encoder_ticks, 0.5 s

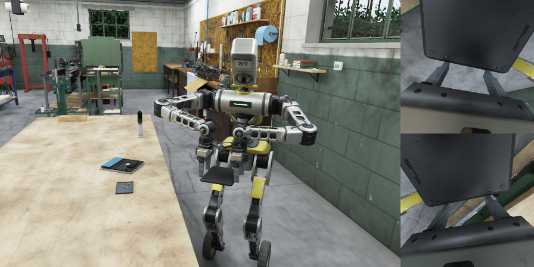R joints 87 29 -100 105 85 -82 -13, 401 -87 829, -2 -4 -100, 100 0 -2, 80. L joints 76 28 -86 104 77 -95 -14, 401 81 833, -1 6 -100, -100 0 1, 80. Torso joints 355. Base. Camera 1657 357 1395, -90 -34 -28, -36 93 2
3039,2379,911,3242,3014,1116,1896,80,2907,2361,1074,3233,2920,970,1887,80,355,0,0,2048

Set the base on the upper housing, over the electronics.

3034,2384,922,3254,3014,1139,1908,80,2903,2347,1082,3231,2921,991,1891,80,355,9,0,2023
